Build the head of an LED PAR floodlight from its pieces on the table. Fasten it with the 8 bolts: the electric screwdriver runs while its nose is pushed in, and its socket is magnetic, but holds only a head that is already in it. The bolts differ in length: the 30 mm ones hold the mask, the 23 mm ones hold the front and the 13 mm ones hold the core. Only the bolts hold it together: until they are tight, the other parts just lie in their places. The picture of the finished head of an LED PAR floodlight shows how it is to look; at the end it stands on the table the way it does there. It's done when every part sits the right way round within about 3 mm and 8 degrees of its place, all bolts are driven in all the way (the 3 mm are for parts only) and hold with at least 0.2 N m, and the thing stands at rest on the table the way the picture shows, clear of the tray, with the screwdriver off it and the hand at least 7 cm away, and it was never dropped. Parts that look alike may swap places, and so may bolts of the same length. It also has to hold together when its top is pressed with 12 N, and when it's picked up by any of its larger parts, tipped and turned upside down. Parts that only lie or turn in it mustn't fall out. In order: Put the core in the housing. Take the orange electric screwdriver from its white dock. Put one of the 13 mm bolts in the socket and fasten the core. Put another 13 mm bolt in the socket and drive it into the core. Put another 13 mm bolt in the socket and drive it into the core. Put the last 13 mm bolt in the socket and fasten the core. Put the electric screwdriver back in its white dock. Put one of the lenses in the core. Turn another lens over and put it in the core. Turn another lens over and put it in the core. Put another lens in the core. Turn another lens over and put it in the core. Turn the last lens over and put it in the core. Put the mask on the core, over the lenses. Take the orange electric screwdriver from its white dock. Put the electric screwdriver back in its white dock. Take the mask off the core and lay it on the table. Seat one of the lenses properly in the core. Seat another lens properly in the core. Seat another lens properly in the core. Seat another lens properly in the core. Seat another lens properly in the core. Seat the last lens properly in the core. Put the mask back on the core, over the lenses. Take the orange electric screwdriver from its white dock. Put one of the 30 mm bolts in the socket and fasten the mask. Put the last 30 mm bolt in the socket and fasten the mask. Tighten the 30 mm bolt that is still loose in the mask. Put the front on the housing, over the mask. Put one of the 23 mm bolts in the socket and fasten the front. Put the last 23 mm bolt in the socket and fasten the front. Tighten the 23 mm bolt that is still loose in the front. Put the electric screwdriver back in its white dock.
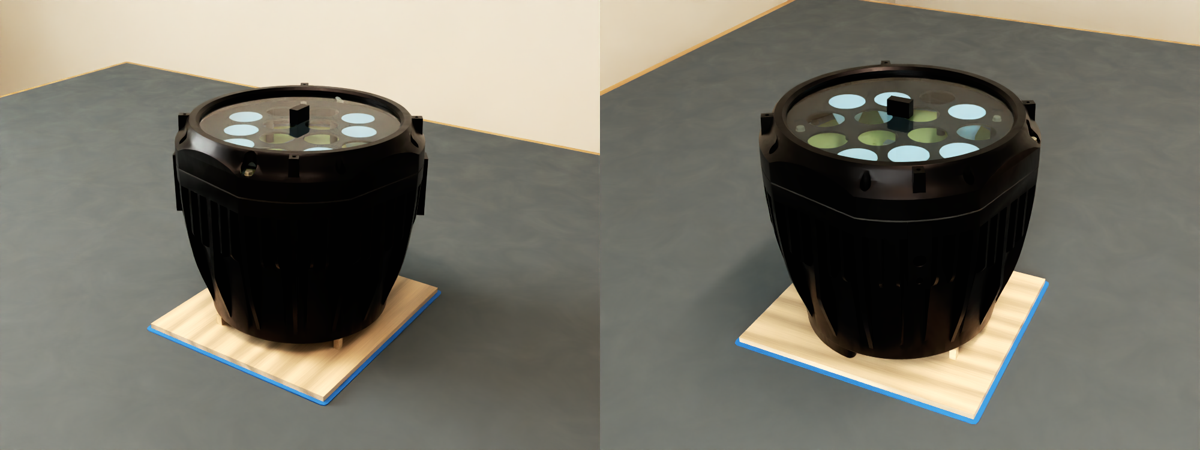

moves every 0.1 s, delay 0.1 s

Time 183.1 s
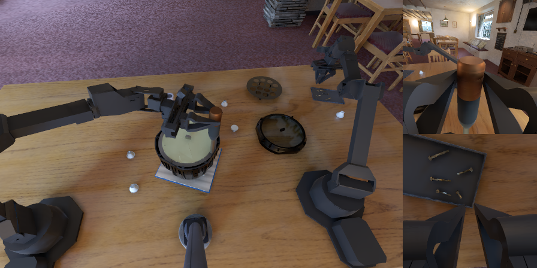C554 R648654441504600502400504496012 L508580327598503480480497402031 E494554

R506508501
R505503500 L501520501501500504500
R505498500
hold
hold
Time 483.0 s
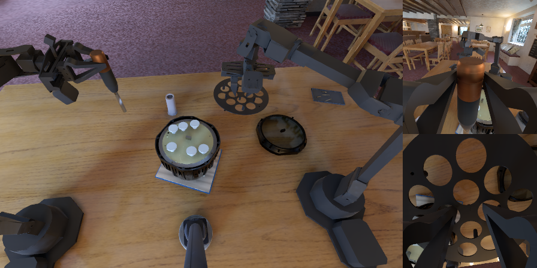C554 R535606369499600507597502477034 L440559352599500517517499401030 E494554

R565488507502539504500
R566491503502540504500
R565494500502541504500
R565497497502541503500
R563501497501542503500
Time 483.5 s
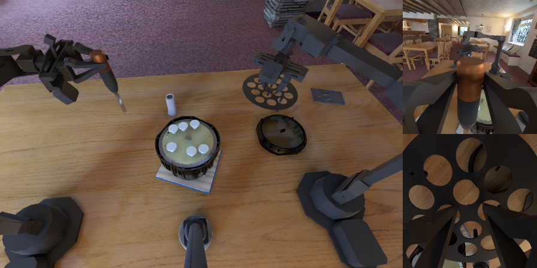C554 R560605372501600507571504430034 L440559352599500517517499401030 E494554

R559506501502543503500
R554511507502543503500
R547517513501541502500
R543521519501540502500
R542524524501541502500
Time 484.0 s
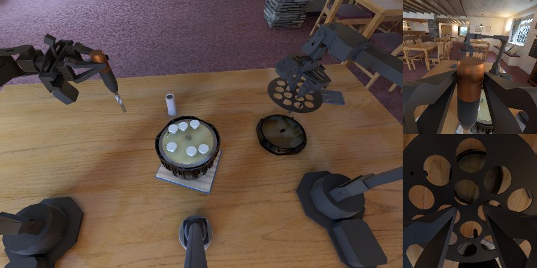C554 R580610373503600505525505403034 L440559352599500517517499401030 E494554

R543528528501543502500
R547529528501544501500
R549529525501544501500
R551530521501544501500
R553530517502544501500
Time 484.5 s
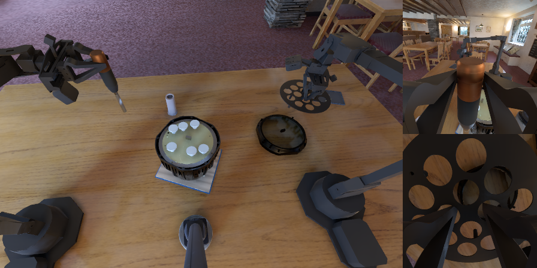C554 R598621383504600504467505406034 L440559352599500517517499401030 E494554

R555531514502544501500
R556530510502544501500
R556529507502543501500
R556528503502543501500
R556528501502543501500
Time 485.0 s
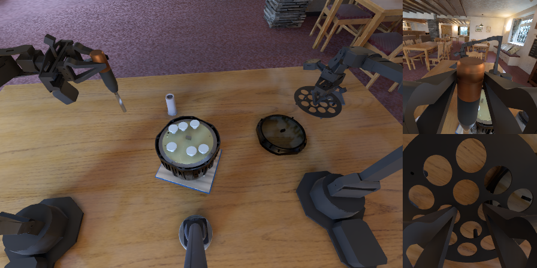C554 R621635388505600502415505447034 L440559352599500517517499401030 E494554

R555528498501542501500
R554529495501541500500
R549528492501537500500
R540526492502530500500
R531525493502523500500
